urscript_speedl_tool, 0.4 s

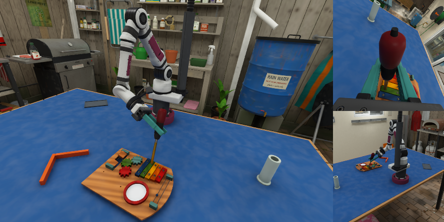R 7 337 484, 73 45 -51, -33 -42 -84, 29. Camera 485, 3 46 89, 100 -7 0

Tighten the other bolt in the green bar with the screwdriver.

speedl(in_tool([0.024, 0.072, 0.003, 0.24, 0.00, 0.36]), a=5)
rq_move(194)
